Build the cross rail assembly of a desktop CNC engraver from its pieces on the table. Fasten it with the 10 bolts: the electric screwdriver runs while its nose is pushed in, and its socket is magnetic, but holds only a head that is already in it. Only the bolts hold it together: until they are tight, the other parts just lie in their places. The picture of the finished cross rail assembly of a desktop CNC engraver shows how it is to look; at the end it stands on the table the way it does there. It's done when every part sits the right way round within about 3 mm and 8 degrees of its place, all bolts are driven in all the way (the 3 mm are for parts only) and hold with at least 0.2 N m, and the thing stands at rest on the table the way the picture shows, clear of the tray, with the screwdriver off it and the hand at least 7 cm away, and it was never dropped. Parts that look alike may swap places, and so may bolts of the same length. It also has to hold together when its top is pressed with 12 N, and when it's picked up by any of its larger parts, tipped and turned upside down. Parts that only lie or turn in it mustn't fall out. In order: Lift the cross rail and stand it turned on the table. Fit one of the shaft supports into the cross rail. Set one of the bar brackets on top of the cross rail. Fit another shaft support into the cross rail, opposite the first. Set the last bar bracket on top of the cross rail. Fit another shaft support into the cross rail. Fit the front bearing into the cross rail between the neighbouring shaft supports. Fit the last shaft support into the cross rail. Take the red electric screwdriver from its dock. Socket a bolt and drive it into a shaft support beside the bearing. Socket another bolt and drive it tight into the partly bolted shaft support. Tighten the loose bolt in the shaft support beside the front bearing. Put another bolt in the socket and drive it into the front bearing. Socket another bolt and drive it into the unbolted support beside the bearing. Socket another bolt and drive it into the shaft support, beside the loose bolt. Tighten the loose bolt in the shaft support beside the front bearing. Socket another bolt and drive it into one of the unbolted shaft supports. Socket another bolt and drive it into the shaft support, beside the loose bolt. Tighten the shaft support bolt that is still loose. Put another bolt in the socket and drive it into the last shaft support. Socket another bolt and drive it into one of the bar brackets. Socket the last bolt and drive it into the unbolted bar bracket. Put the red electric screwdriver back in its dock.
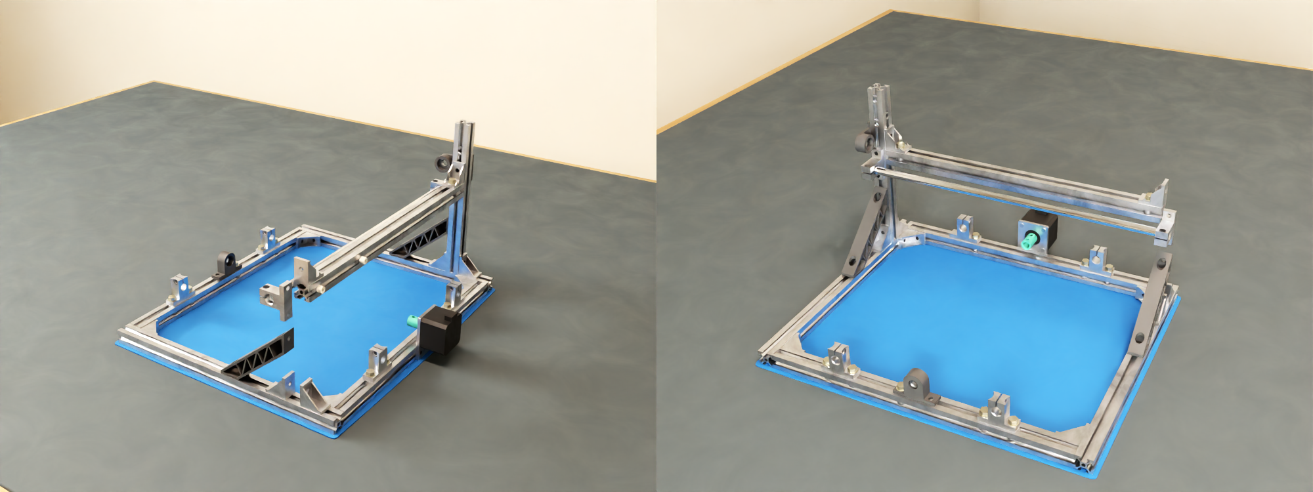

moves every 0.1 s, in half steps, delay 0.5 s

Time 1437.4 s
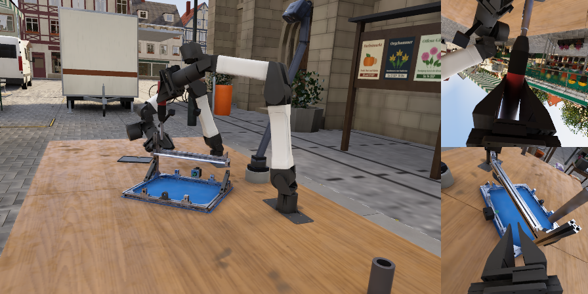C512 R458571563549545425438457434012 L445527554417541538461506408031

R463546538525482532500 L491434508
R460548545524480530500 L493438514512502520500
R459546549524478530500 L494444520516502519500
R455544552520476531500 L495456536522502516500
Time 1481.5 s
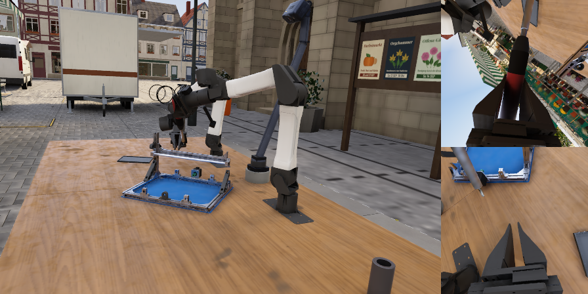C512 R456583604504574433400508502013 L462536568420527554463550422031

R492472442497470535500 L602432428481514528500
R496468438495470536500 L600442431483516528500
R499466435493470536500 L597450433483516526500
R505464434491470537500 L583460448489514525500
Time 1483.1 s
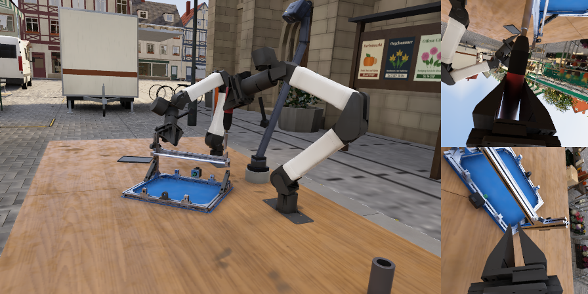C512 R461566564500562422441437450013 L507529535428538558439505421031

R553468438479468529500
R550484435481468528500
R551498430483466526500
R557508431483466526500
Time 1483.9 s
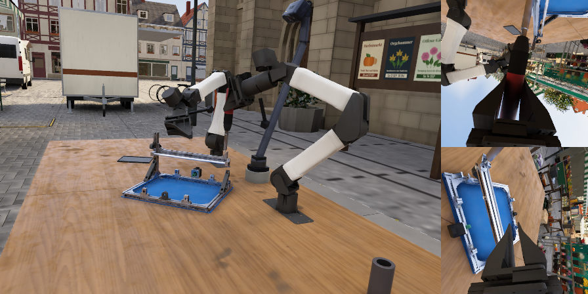C512 R479554544514545412482414453013 L508529535428538558439505421031

R552508453483476518500
R536504468488484513500
R521500482
R508496490495496505500
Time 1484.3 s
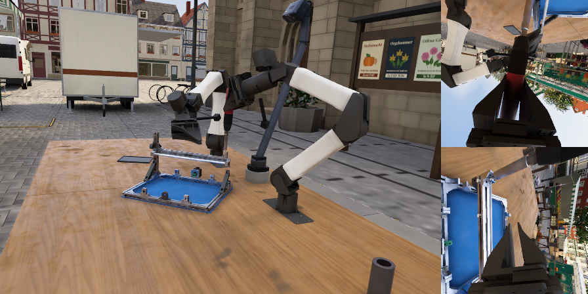C512 R491557533526540412503409460013 L508529535428537558439505421031

hold
R500496492
hold
hold
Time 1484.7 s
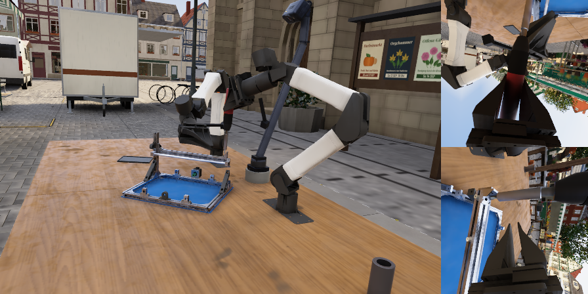C512 R499559527534536413515407468013 L508529535428537558439505421031

hold
hold
hold
hold
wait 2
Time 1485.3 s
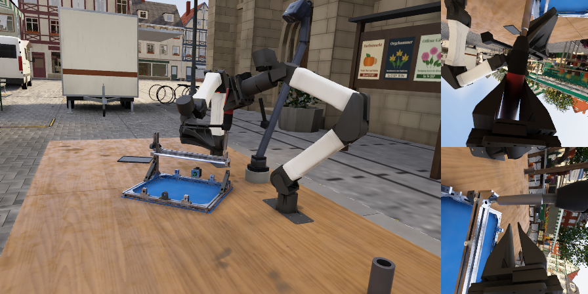C512 R500559527534535413516406468013 L508529535428537558439505421031

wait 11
R499498494 L486456509512500518500
R500498498500500500500 L482462512507500515500
R500500500 L482464514507502515500
hold
hold
hold
hold
hold
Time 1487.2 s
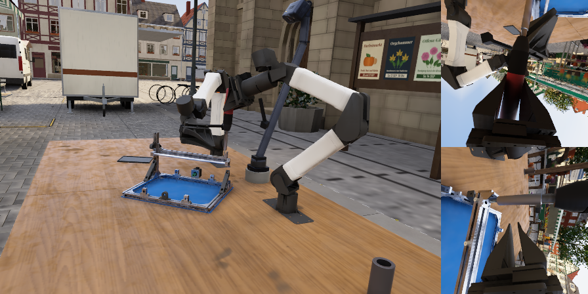C512 R500559527534535413516406468013 L507530535428538558439504421031

hold
hold
hold
hold
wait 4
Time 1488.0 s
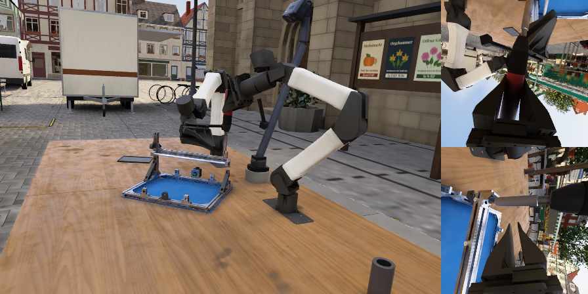C512 R500559527534535413516406468013 L507531536428539557439504421031

hold
hold
hold
hold
hold
hold
hold
L486456509
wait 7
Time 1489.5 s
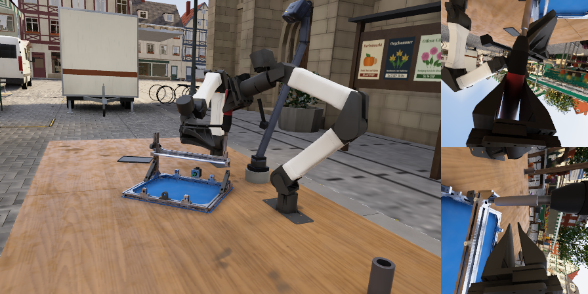C512 R500559527534535413516406468013 L507531536428539558439504421031

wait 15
L486456509509502516500
hold
hold
hold
hold
hold
hold
hold
hold
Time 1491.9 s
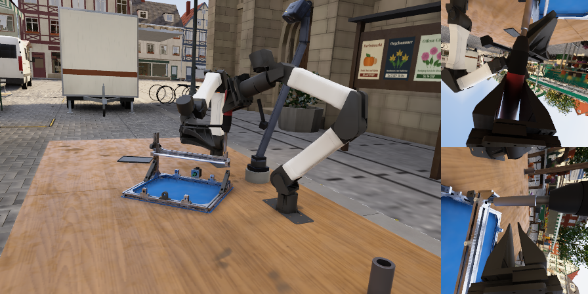C512 R500559527534535413516406468013 L507531536429540558438503421031

hold
hold
hold
hold
hold
hold
hold
hold
hold
hold
hold
hold
L487452507512500518500
L489450506512500520500
L489448506
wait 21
L486456509509500516500
L480466512509500513500
L477474515506500511500
L475476517506500509500
L477472515
hold
L484462509511500514500
hold
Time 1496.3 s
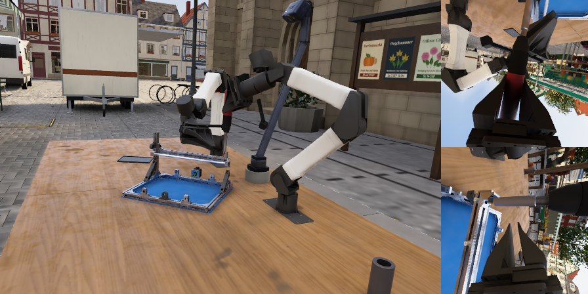C512 R500559527534535413516406469013 L506532536429541557438503421031

hold
hold
hold
hold
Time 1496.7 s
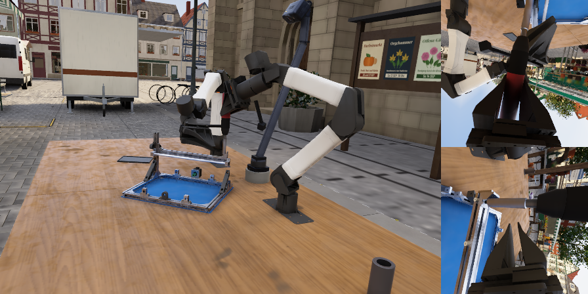C512 R500559527534535413516406468013 L505534537430544557438503421031

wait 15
L486458509509500516500
L487456509510502518500
hold
hold
hold
hold
hold
hold
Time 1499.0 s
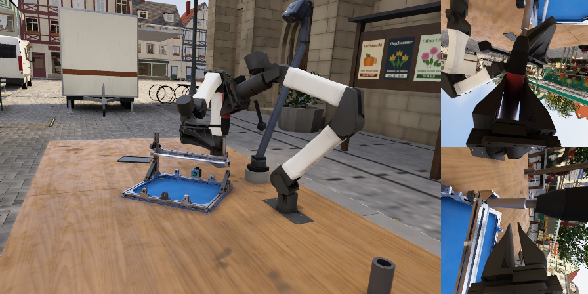C512 R500559527534535413516406468013 L505534537430544557438503421031

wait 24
L489456506511500516500
L491458506
L493462506511500514500
L491462506
L489460506511500516500
L489458508512500518500
hold
L489462508511500516500
L491470506509500513500
L493480507506500509500
L496492503503500505500
L498498502503500504500
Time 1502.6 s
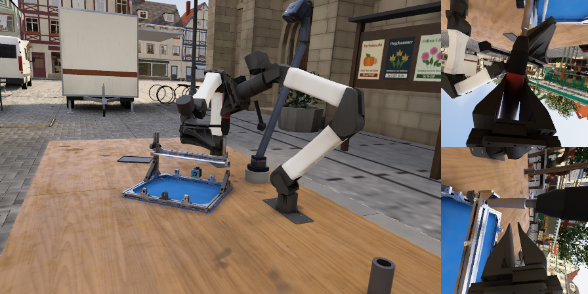C512 R500559527534535413516406469013 L505534537430544557438503422031

L498498502502500502500
hold
hold
hold
hold
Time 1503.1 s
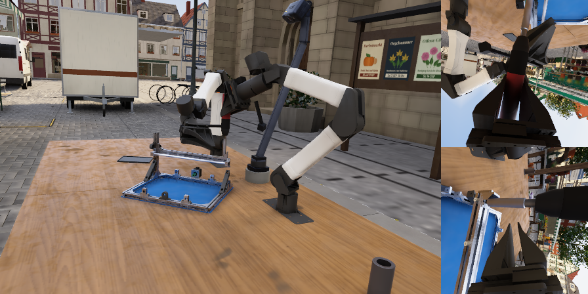C512 R500559527534535413516406469013 L505534537430544557438503422031

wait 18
L498500502
L502510498497500496500
L509526494494500491500
L518550486488500482500
L527576480480500473500
L539602472474500462500
L550622465468498453500
L554622465468498451500
L554618463
L554618463
hold
hold
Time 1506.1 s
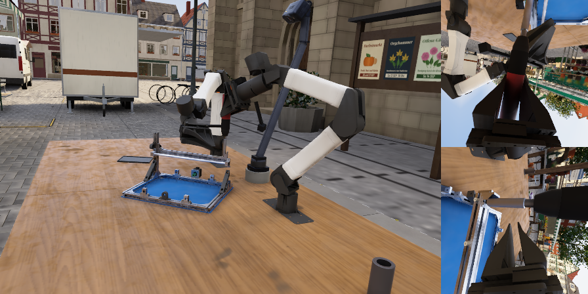C512 R500559527534535413516406469013 L505536536431545556438501422031

L556616462
hold
L556618462
hold
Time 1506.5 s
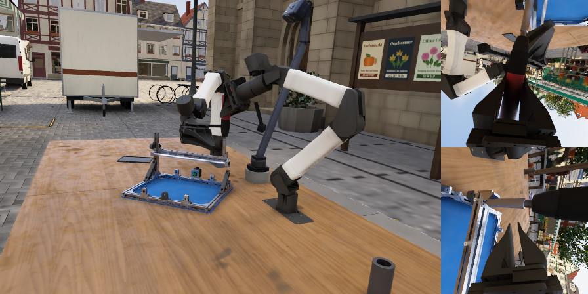C512 R500559527534535413516406469013 L505537536430546555439502421031

hold
L556616462
L554614463470500455500
L543590473476500464500
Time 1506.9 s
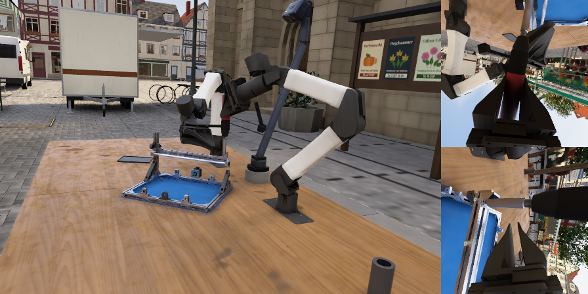C512 R500559527534535413516406469013 L505537536430546555439502421031

L529558484485502477500
L517526493493502487500
L506494499500502498500
L502488502500502502500
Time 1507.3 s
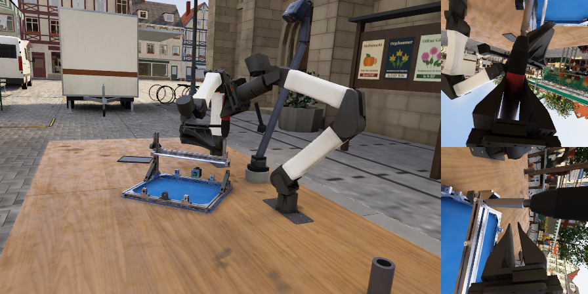C512 R500559527534535413516406469013 L505537536430546555439502421031

hold
L500492500
hold
hold
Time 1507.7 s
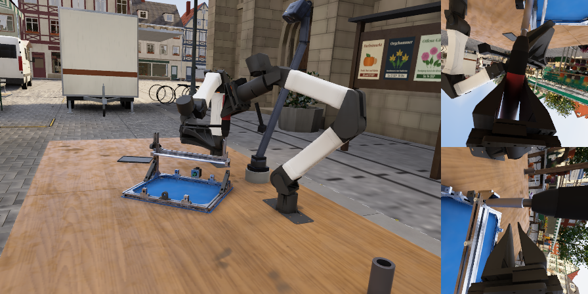C512 R500559527534535413516406469013 L505536536430544556439502421031

hold
hold
hold
hold
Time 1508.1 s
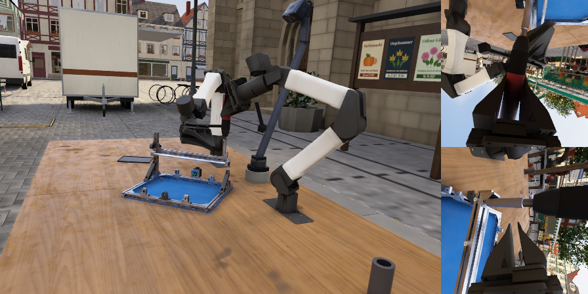C512 R500559527534535413516406469013 L505535536430544556438503421031

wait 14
L500496500
L503510495497500496500
L508526490494500491500
L517550484486500482500
L525576474480500473500
L536600468474500462500
L548622464468500453500
L554622463466500454500
L556620462
L556618462468498453500
hold
